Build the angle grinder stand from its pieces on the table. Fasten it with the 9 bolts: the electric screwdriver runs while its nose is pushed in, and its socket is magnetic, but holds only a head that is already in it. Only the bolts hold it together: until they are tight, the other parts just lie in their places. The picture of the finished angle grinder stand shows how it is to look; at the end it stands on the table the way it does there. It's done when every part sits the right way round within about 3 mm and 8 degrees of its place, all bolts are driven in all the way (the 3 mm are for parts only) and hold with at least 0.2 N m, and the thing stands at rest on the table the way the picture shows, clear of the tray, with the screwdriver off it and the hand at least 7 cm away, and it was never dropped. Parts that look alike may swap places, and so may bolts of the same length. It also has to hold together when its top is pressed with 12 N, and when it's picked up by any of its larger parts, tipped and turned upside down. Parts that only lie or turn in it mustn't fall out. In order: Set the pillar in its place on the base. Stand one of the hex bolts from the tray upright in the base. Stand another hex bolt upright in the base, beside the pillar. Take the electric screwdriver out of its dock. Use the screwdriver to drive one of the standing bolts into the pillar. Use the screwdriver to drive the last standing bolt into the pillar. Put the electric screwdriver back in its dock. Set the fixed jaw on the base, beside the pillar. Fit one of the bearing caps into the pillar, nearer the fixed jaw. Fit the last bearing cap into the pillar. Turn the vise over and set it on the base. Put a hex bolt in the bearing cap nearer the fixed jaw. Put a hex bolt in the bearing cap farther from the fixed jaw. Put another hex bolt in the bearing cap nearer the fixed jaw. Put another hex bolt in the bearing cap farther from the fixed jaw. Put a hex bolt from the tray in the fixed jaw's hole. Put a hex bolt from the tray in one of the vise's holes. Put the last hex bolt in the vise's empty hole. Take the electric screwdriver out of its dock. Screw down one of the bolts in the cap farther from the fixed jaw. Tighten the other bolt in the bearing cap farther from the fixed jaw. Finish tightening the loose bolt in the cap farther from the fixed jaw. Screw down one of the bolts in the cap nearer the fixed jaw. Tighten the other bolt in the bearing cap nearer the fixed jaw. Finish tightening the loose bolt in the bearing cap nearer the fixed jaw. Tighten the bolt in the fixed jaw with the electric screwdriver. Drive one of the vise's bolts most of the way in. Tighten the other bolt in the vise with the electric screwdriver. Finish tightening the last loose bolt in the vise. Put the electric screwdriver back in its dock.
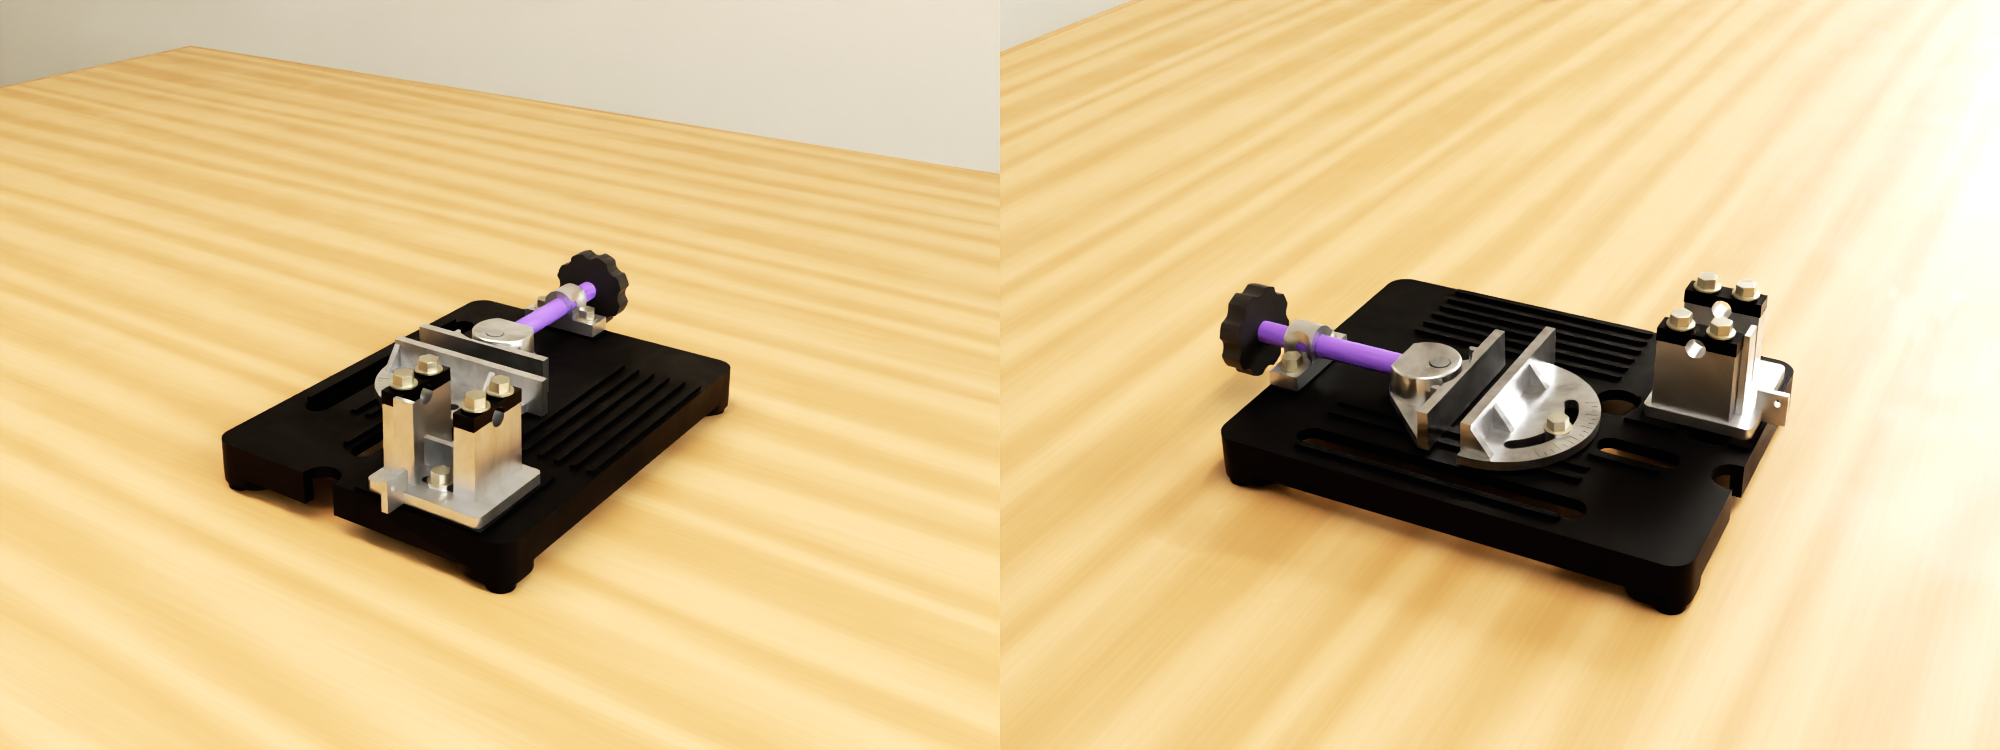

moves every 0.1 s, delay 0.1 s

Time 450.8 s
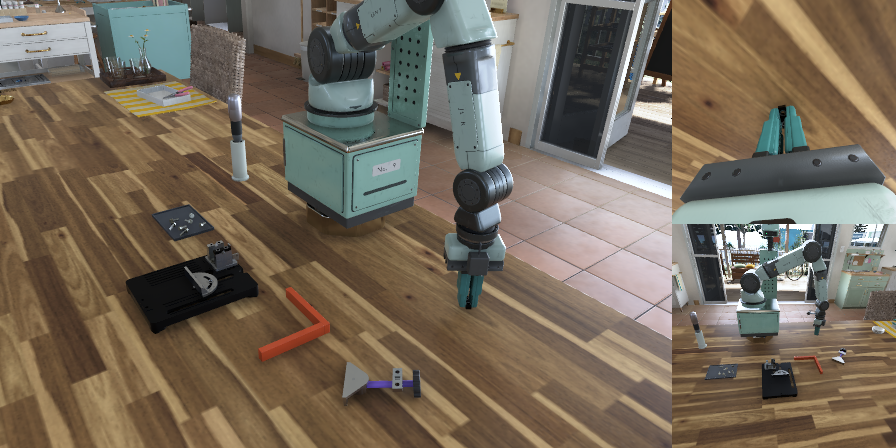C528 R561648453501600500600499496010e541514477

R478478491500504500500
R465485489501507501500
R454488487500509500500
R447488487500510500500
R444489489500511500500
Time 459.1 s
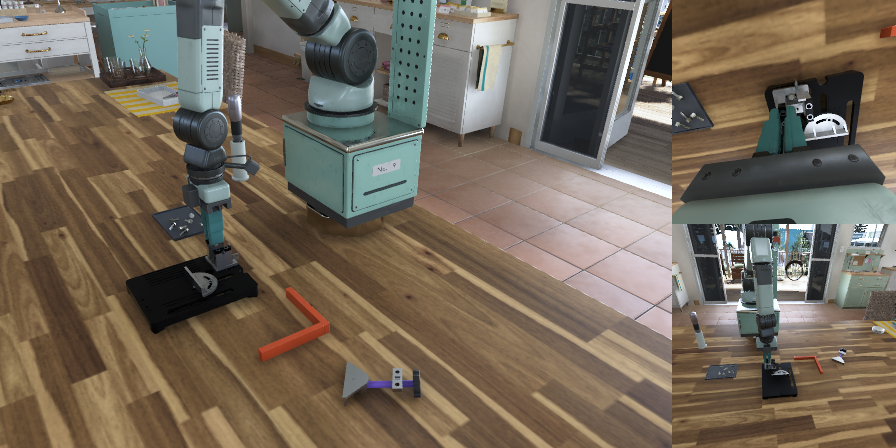C528 R442636486501600500556500417010e454497501

R500503500
R500503500
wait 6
R500501500500500500514
R500501500500500500508
hold
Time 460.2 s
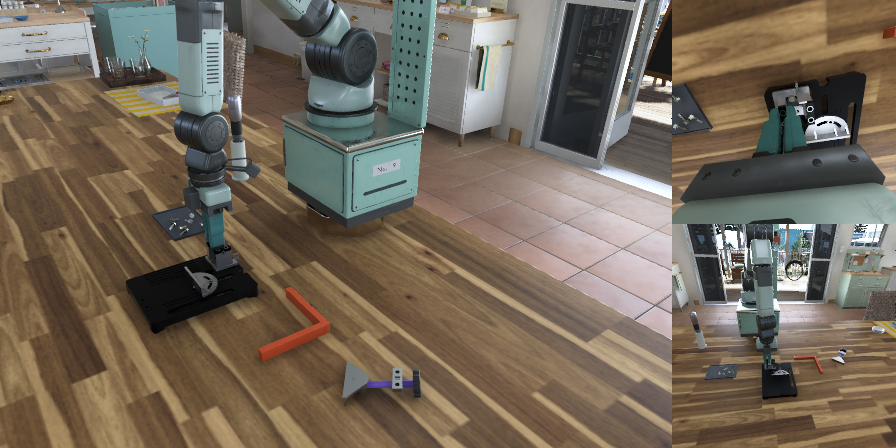C528 R442637486501600500556500417018e454499500

hold
R500500500
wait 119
R500499500
R500493500
R501485501500500500504
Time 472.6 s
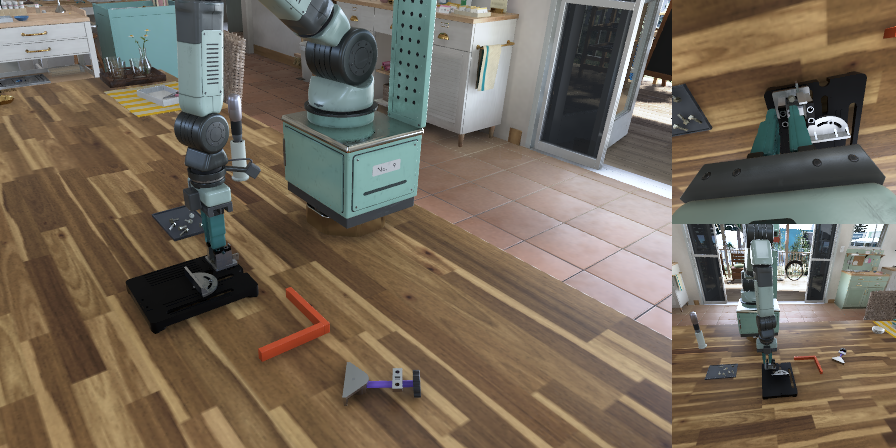C528 R442637486501600500556500417018e454498501

R502478498500501500500
R503476494500502499504
R508482487500503497500
R514492480500504495508
R522501470500506493500
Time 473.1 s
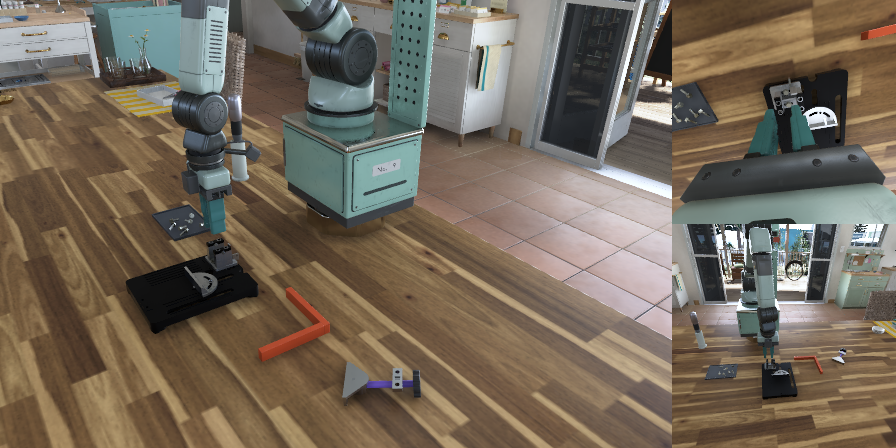C528 R444627483502600500554499416022e459491505

R530506463500508491508
R538507460500509490500
R542507461500510489507
R544507463501510489500
R542506465501509489507
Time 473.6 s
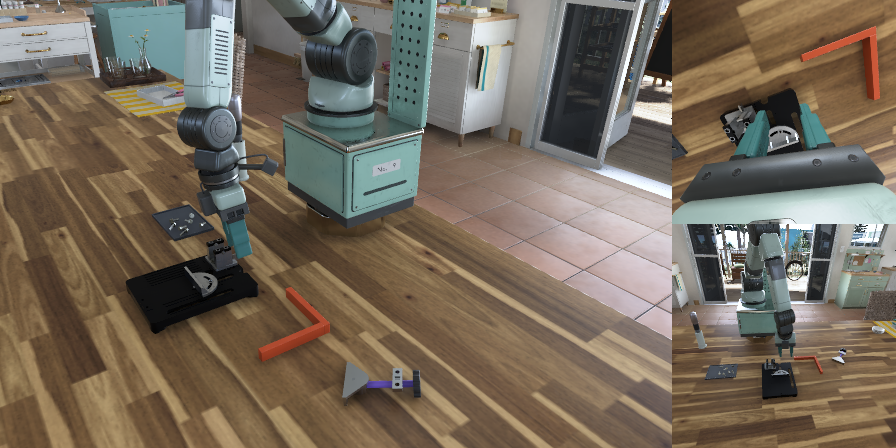C528 R460629465518598498540491409046e459497497

R541506464501509489500
R539505463501510489503
R540504461502510489500
R539503461502509489500
R539504461503509489500
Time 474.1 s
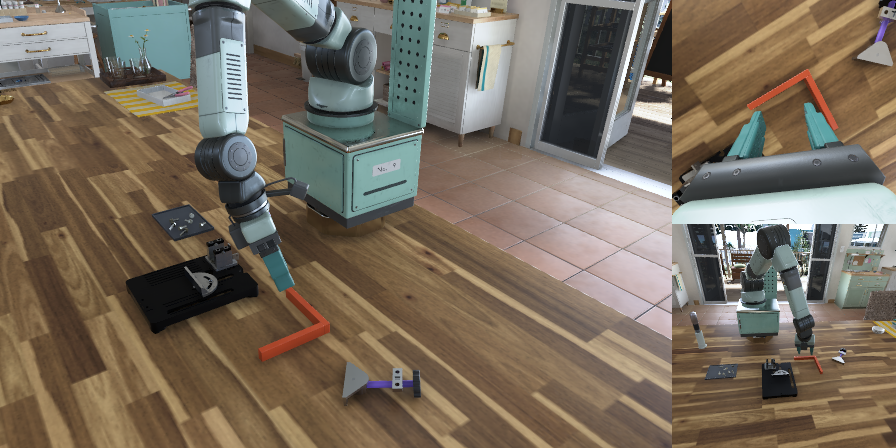C528 R483632443538592496520488403056e461509485

R539504462503509489500
R539505460503509489500e503528481
R535506460503508489500
R537506458504508489500
R539505459504508489500
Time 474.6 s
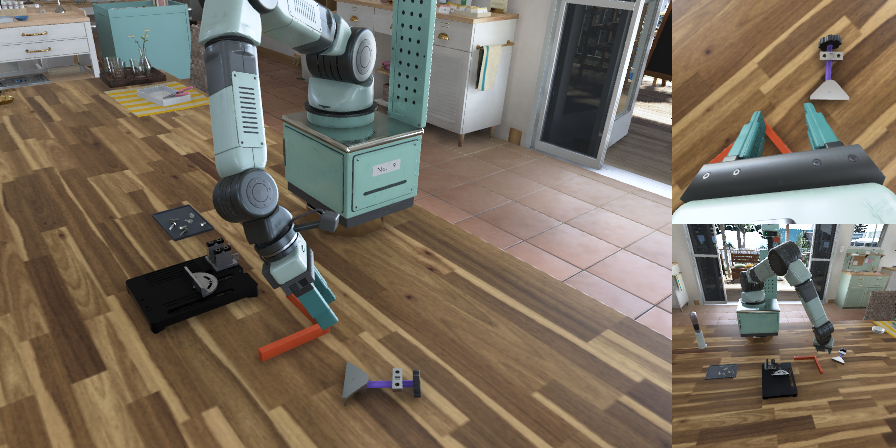C528 R502635422555583494502492400056e465524474

R537506461504508489500
R533507464504507490500
R523504473503505493500
R516502482502504495500
R507501490
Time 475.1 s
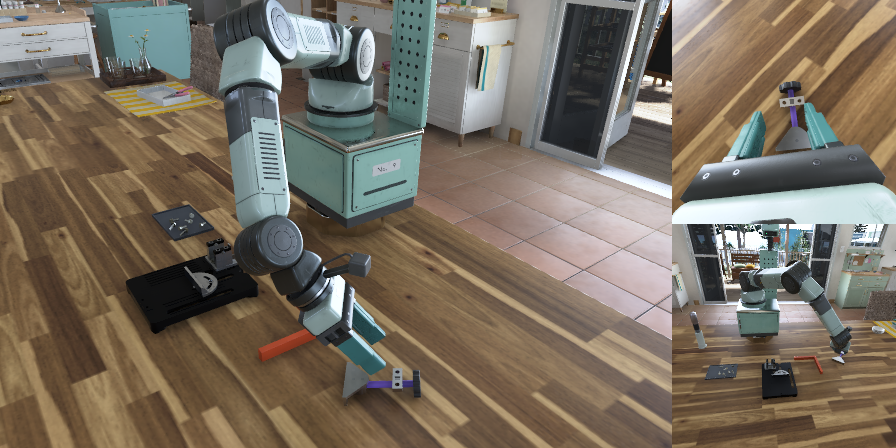C528 R518637405567574493491499400056e471537467

R502500497
hold
hold
hold
hold
hold
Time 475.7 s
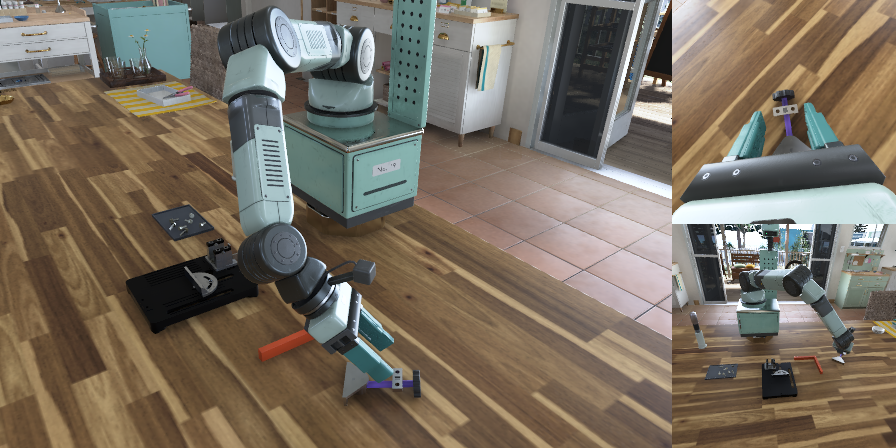C528 R520637402568573492489500401056e472539466

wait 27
R502503500
R505508499
R508512499500500499500
R510514499
R512514499
